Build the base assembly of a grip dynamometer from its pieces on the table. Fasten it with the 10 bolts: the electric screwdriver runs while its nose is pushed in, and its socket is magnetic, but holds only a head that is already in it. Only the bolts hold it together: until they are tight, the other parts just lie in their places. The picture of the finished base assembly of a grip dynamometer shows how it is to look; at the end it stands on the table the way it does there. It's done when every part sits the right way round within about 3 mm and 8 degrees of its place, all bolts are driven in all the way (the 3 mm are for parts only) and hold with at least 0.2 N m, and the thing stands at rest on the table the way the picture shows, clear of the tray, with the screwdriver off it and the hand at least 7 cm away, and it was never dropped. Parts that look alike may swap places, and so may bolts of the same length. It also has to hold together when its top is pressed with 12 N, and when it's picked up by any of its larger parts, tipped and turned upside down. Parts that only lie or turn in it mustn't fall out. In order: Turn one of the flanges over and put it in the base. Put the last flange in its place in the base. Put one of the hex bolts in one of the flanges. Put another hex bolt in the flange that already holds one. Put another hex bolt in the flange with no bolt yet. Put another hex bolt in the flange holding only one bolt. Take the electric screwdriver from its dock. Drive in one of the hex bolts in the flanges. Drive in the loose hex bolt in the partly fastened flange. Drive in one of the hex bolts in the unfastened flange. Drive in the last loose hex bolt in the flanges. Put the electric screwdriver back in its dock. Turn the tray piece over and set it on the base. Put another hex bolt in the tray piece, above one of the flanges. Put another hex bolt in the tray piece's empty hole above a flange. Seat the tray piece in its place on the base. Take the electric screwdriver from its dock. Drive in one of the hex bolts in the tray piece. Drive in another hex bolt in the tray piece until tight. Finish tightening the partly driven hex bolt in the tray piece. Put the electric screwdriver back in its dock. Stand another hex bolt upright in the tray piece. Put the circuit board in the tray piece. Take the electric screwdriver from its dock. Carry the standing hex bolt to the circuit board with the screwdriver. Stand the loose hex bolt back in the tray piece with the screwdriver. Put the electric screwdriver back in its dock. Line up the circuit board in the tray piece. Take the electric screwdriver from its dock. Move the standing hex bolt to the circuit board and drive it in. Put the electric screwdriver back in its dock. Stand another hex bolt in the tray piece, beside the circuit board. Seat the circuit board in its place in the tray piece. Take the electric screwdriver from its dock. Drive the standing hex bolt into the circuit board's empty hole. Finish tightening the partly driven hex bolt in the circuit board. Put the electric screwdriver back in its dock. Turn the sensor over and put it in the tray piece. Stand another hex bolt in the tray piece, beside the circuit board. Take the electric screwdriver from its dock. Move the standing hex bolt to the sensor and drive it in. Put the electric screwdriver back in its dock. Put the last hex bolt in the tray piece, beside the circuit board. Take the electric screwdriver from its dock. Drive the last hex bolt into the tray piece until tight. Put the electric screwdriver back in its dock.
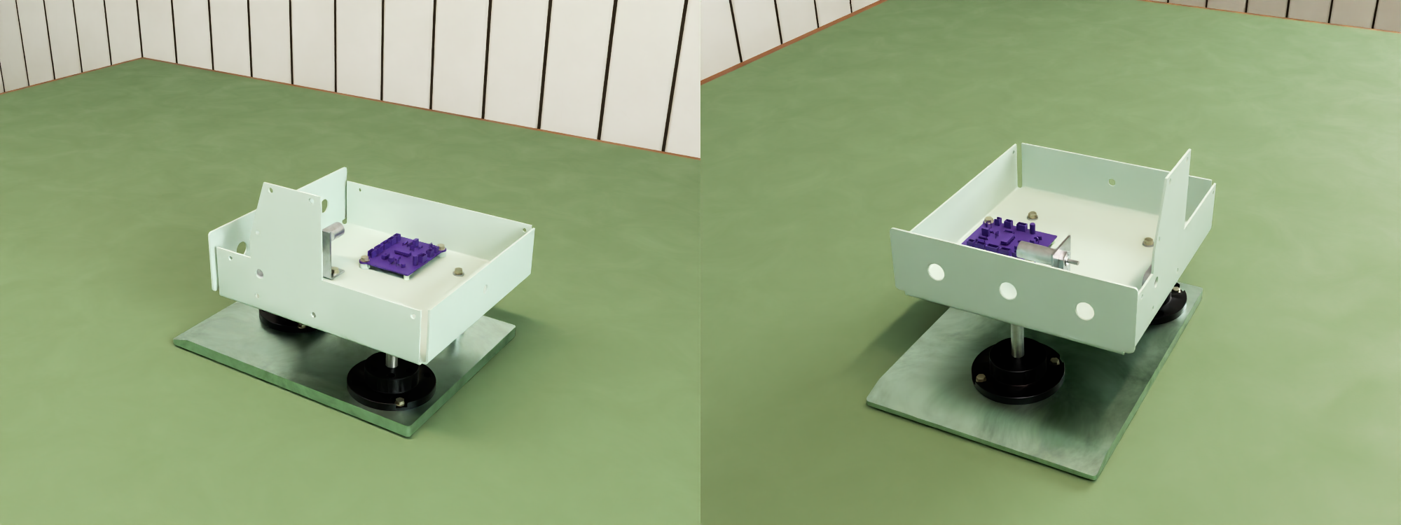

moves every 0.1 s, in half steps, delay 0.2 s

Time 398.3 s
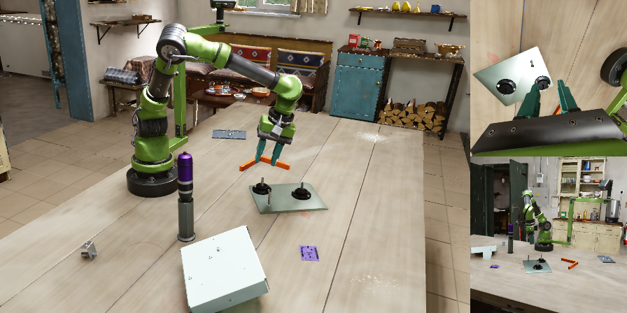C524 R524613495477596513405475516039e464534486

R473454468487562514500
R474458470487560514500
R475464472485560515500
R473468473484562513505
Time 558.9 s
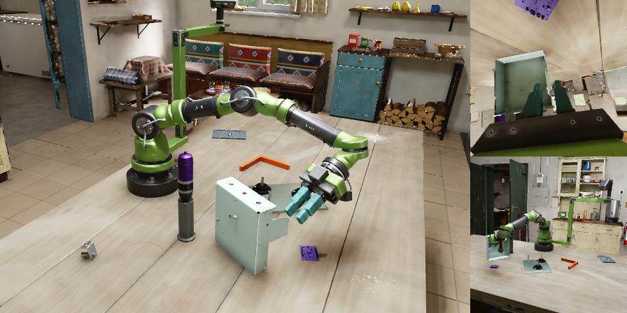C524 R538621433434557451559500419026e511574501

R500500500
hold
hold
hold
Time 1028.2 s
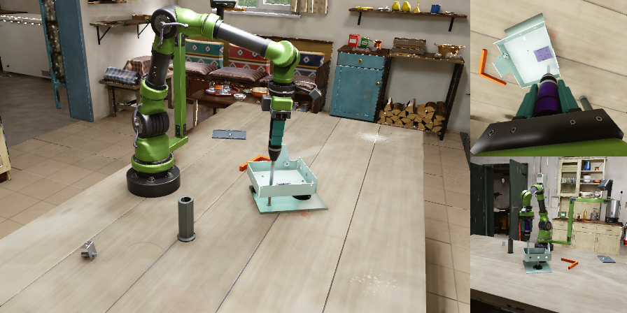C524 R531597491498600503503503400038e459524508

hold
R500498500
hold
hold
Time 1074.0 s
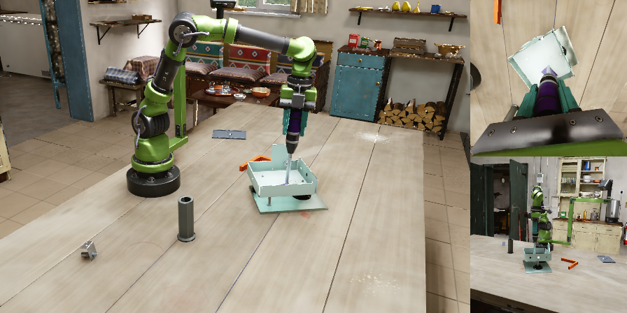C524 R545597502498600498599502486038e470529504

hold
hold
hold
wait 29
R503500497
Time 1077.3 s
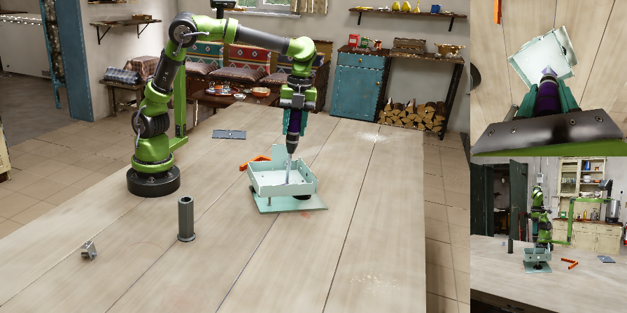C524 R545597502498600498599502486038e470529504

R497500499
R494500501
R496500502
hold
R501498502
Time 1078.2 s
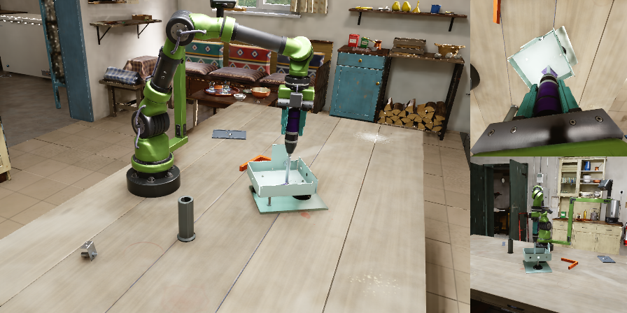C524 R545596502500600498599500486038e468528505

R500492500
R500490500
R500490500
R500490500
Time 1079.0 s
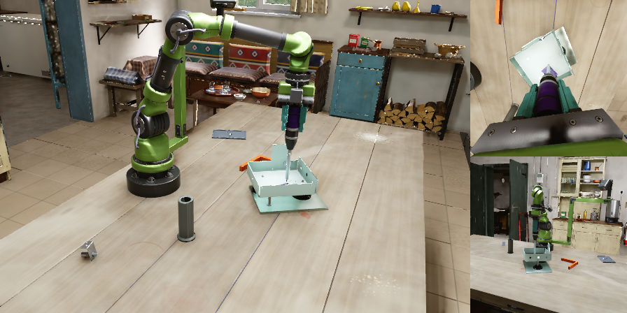C524 R545593502500600498599500486038e467528505

R500496500
hold
hold
hold
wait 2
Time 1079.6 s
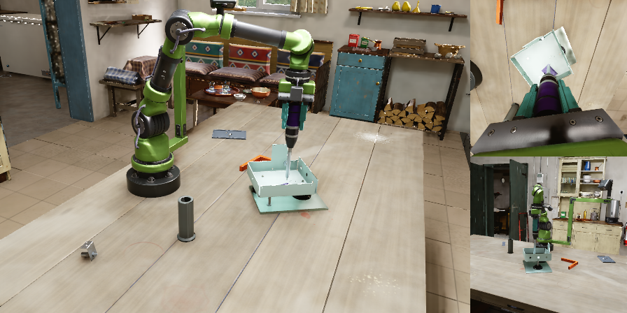C524 R544592502500600498599500486038e467527505

hold
hold
hold
hold
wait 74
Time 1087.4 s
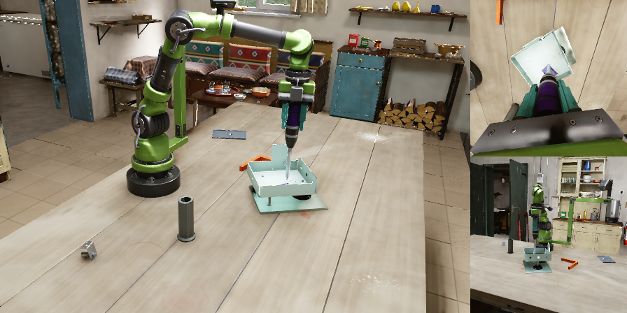C524 R544592502500600498599500486038e467527505

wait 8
R500494500
R497480499
R492466497497500499500
R475470493488498498500
R457480486481494497500
R441486473483496492500
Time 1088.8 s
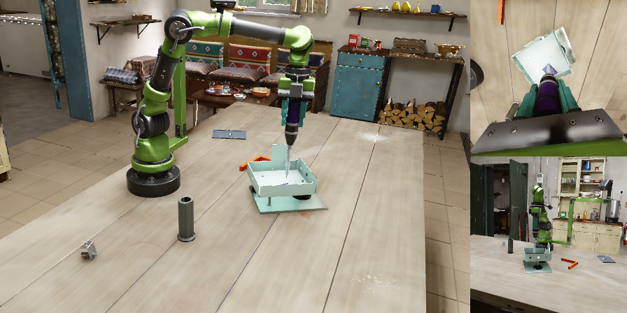C524 R543588502500600496599499486038e464526508

R433486461494498485500
R431496456509502481500
R437508460519502479500
R458528473520502485500
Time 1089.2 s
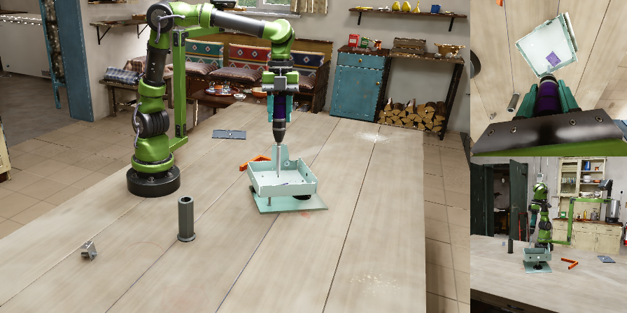C524 R529586494510599490599488488038e448521520

R479540487514502492500
R495538498507502497500
R503526501
R505512502
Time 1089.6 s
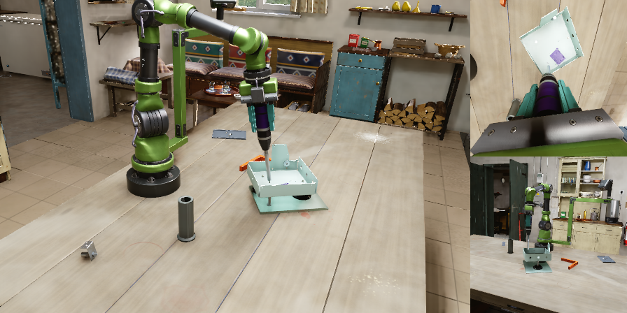C524 R523593491519598501597482485038e444521524

R503502501
R500498500
hold
hold
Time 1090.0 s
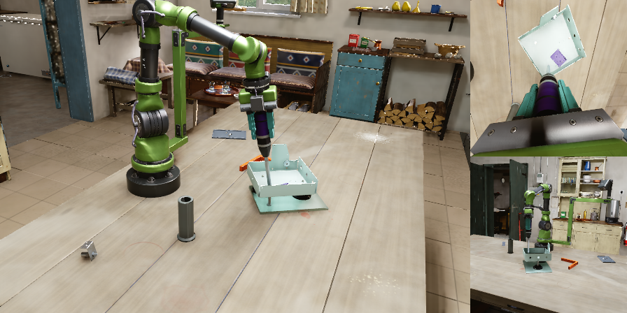C524 R523595491518598501597482485037e444521523

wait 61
R501500502
R503504503
R503506503
R503504501
R500502500
R500502500
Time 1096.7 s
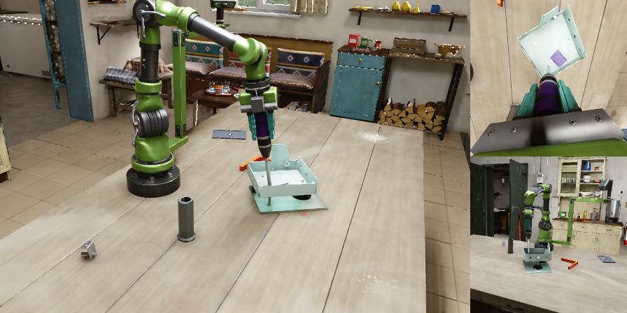C524 R524597491518598501597482485037e445521522

hold
R498500501
hold
hold
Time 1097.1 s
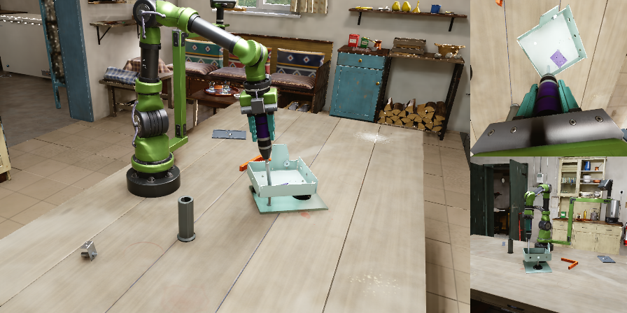C524 R524597491518598501597482485037e445521522

R497498499
R497500499
hold
R498500501
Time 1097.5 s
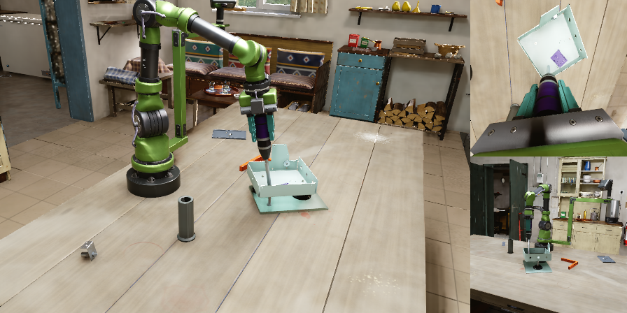C524 R524597491519598501597481485037e445521522

R498498501501498502500
R497500499
R503500501501500506500
R512498503498500512500
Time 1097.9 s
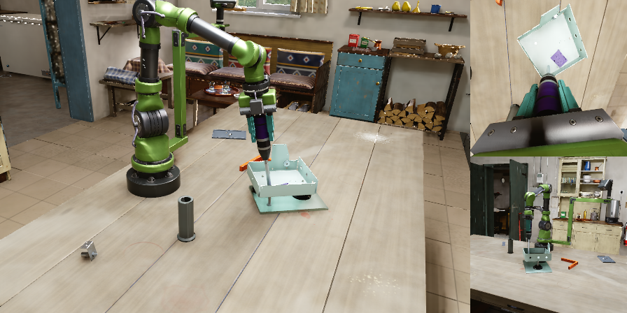C524 R523598491519598501597481486038e445521522

R519496505498500516500
R524498505499500518500
R526498504497500519500
R527498506497500519500
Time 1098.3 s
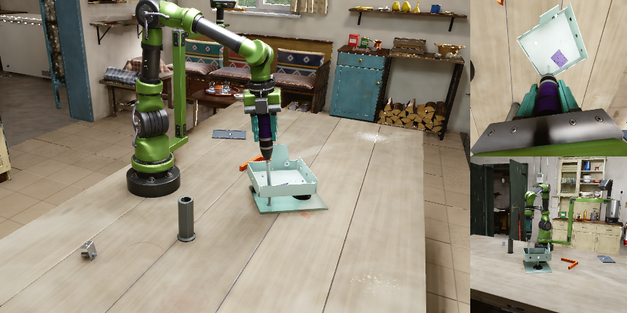C524 R527597492510600500598490486037e450521516

R521498504497500514500
R510498502
R503498501501500502500
hold
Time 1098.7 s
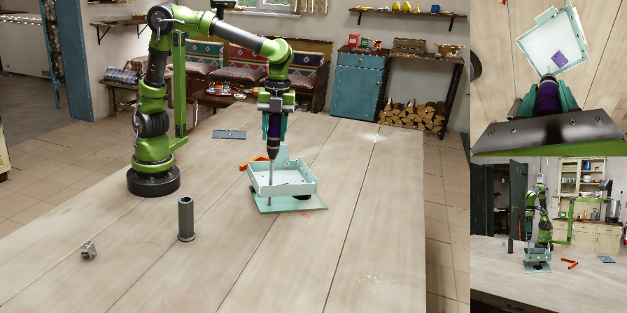C524 R531597493500600498599500486038e457524510

hold
hold
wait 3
R498498501502500499500
R498500501
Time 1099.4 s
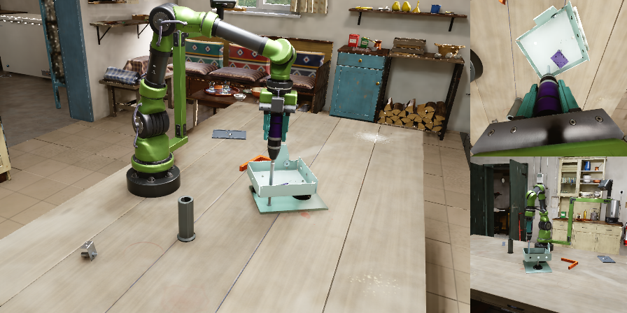C524 R531597493500600498599500486037e457524510

hold
R501500502
R501502502
hold
R500502500
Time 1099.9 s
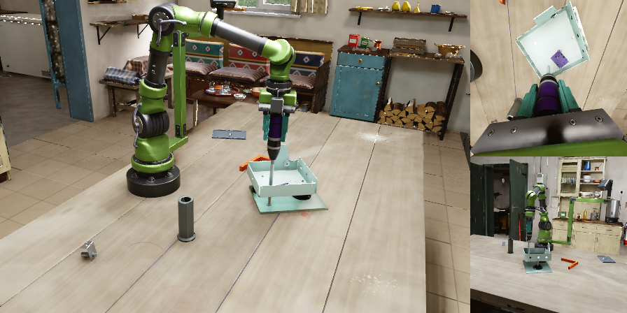C524 R531598493500600498599500486037e457523510

hold
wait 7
R496502500501500497500
R486502497504500489500
R475500493505500481500
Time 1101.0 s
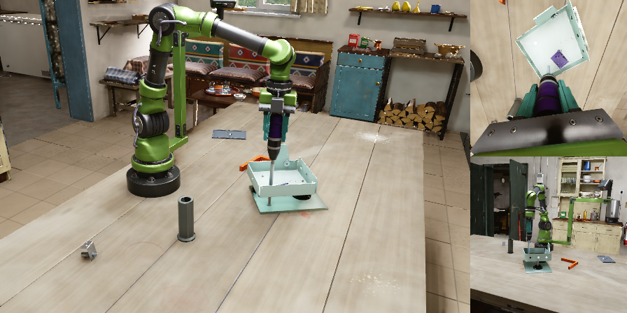C524 R531598492501600498599499486037e457523510

R470500496506500478500
R468502496506500478500
R468504496504500479500
R468506496506500478500
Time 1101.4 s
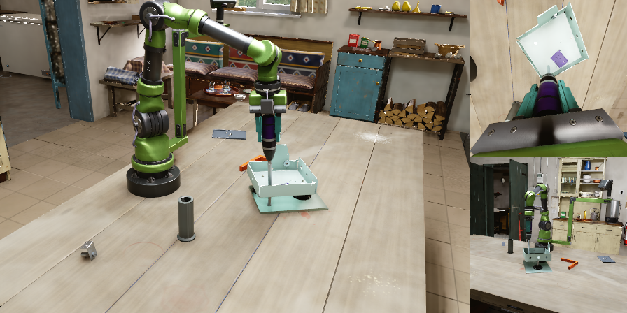C524 R526598491514599501598486485037e447521520

R468508496504500479500
R469510498505500481500
R472510497505500482500e480504539
R475508498504500485500
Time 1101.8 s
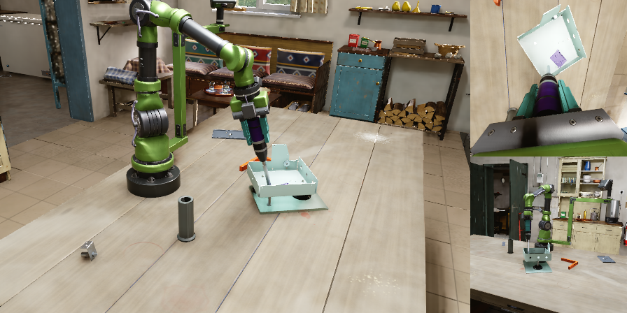C524 R519599490531595503594469485037e439521530

R478508499503500488500
R480508498502500490500
R481508497502498490500
R483506496503498492500
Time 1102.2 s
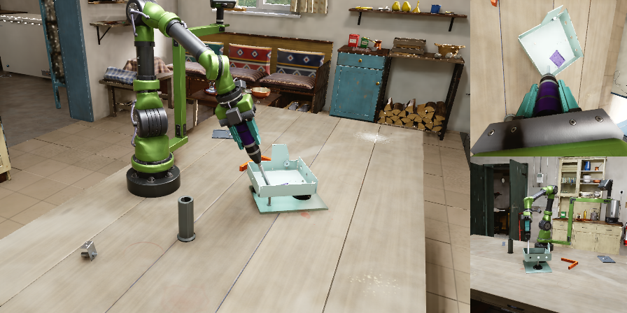C524 R514602489545589505588456483037e435522536

R488504498
R494500501501500502500
hold
R498498501
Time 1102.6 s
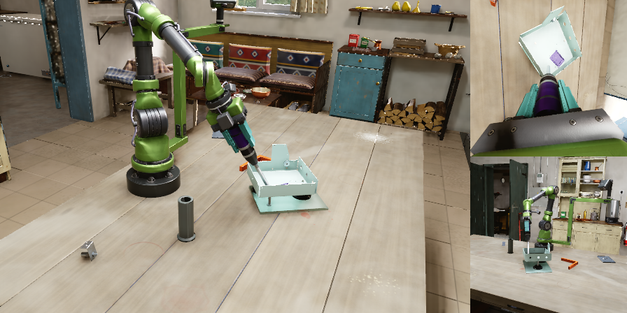C524 R511603489549587507586452483037e434522538

R499496498
R499492498
R499488498
R502484499498500501500
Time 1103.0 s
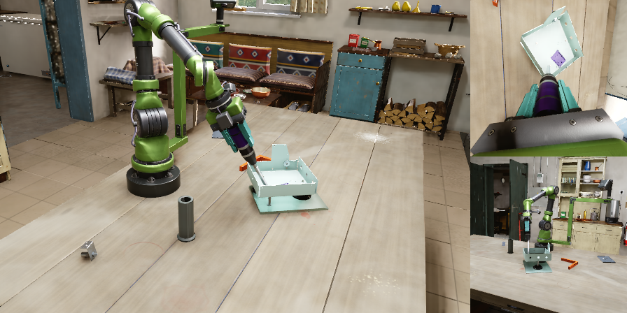C524 R511602489548587507587453483037e434522538

R509476500497500508500
R513470501497500512500
R509480500500502509500
R502492499
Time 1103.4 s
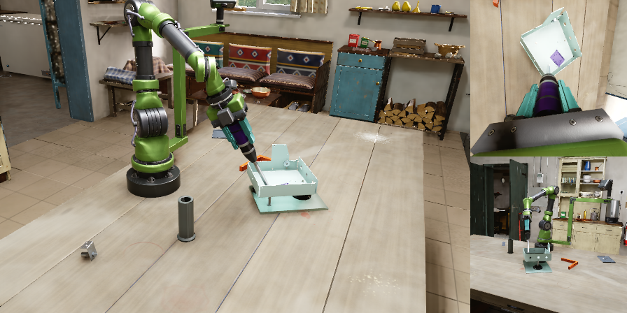C524 R512598489543590505589458484037e435522538

hold
hold
hold
hold
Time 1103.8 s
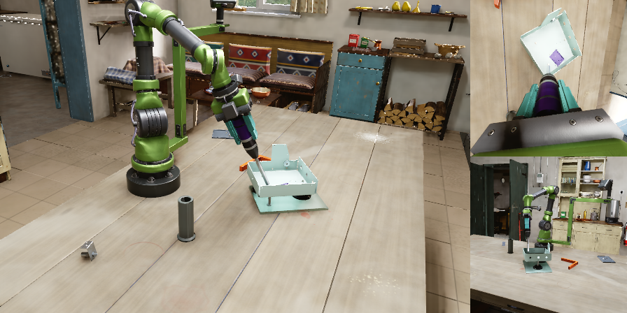C524 R513597489542590505590459483037e435522538

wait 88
R500496500
R500482500500498500500
R497462497
R482452477496494506500
R461454449493488514500
R444462431491484519500
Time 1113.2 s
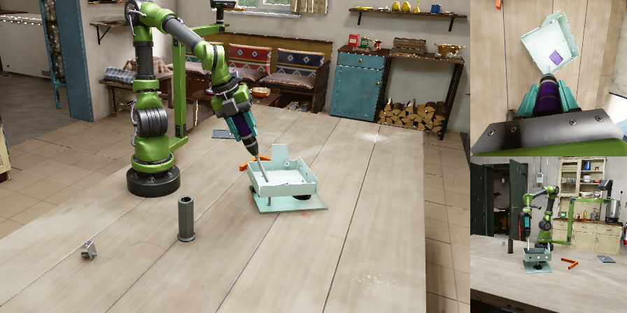C524 R511591487541591505591460486037e434522538

R434468424489482524500
R427472423490480526500
R421472423491480526500
R415470425491478526500
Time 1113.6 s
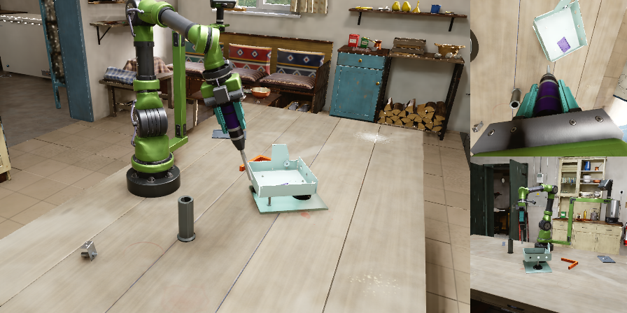C524 R500584474527596503596474498037e437521532

R415468430492478527500
R421478438493480525500
R430490450496484521500
R456510469497488514500
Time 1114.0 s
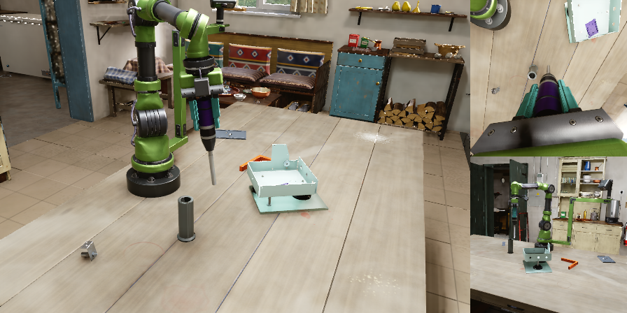C524 R483578459508600500599492514037e440521525

R483524486
R497522497
hold
hold
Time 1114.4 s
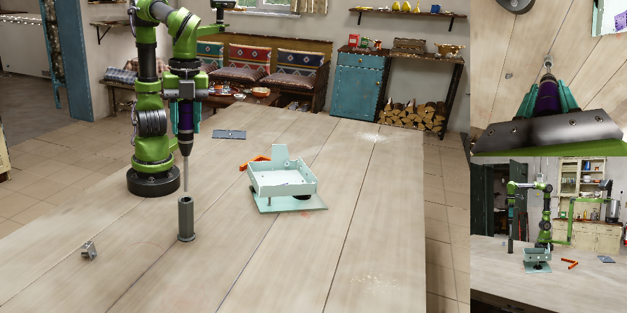C524 R475581453499600499598501521037e440521523

hold
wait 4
R500506500
R498524501
R497546503
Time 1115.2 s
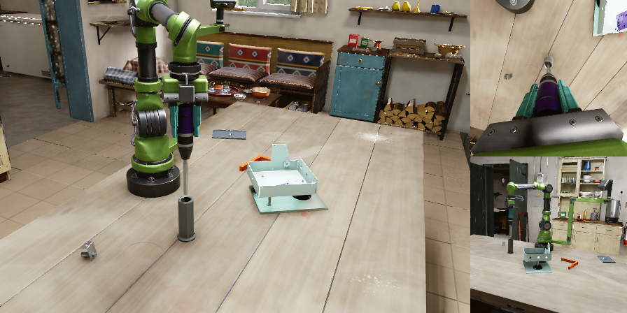C524 R475583453500600499598501521037e440521523

R499562503
R500572500
R503578501
R501576502
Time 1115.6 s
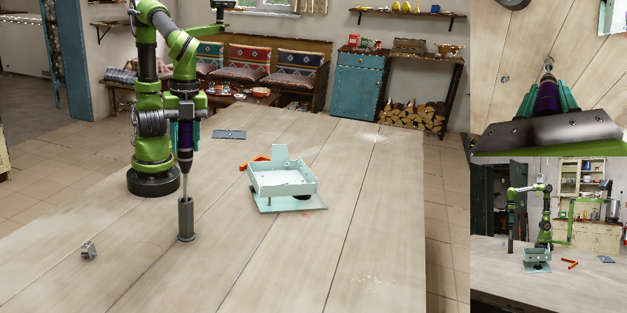C524 R475595454500600499598501521037e441521522

R501566502
R499550503
R498534501
R497518499
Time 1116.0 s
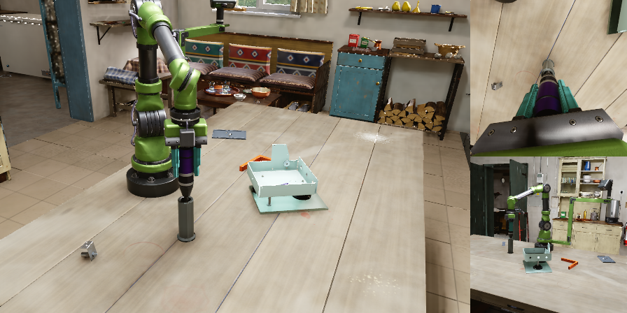C524 R475610454500600499598501521037e443521518

R500506500
R501500502
hold
hold
hold
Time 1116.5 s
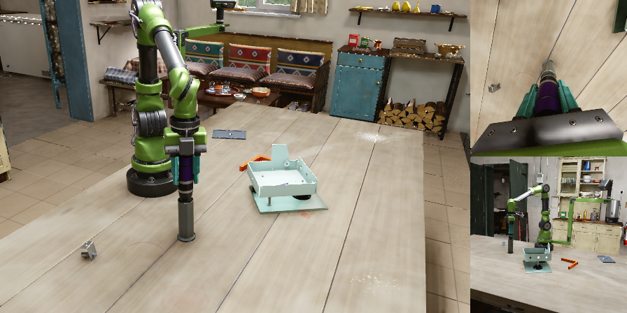C524 R475612454499600498598501521037e443521517

hold
hold
R501502502502500499514
R501502502502500499513
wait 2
R500500500500500500512
R500488500
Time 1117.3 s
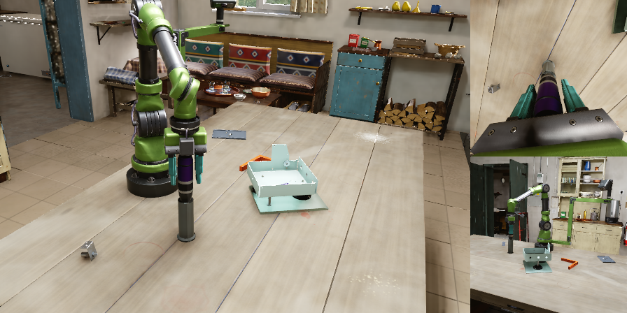C524 R475612454500600499598500521050e443521517

R499474498
R499456498
R500440500
R500434500
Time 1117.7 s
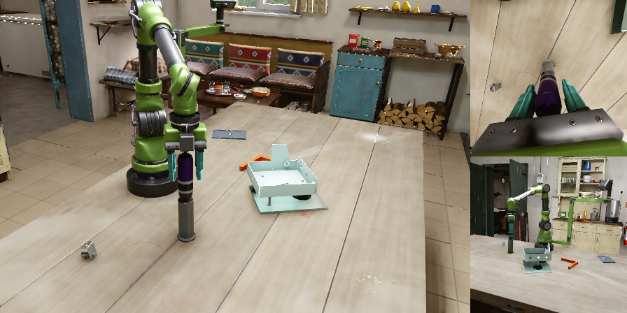C524 R475607454500600499598501521063e442521519

R500440500
R500450500
R500462500
R500478500
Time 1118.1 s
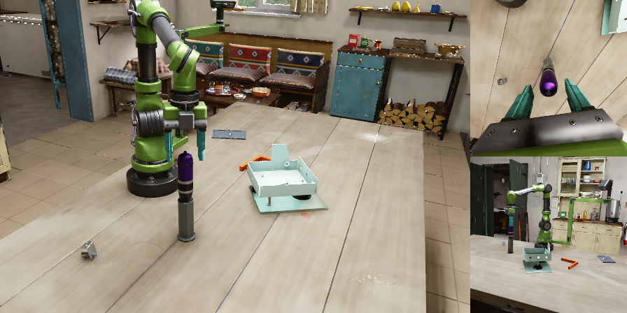C524 R475593454500600499598501521062e441521522

R500492500
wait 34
R500498500
R503484503
R509468505500500500503
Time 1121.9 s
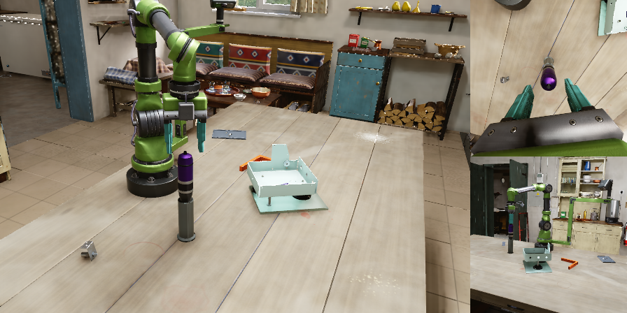C524 R475591454500600499598501521062e440521523

R536466513501496497500
R569476523502494495497
R592486532503492492500
R602490539503490492492
